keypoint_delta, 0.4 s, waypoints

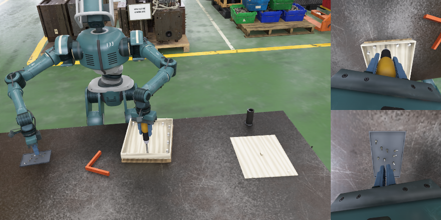R -713 987 1149, 0 100 0, -41 0 91, 5. L -131 854 1109, 0 100 0, -94 0 35, 36. Base. Camera 1035, -2 55 84, 100 4 0

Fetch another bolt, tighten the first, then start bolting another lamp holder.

R501500500501499497497499505 L501499500534500488467500513 B500500500
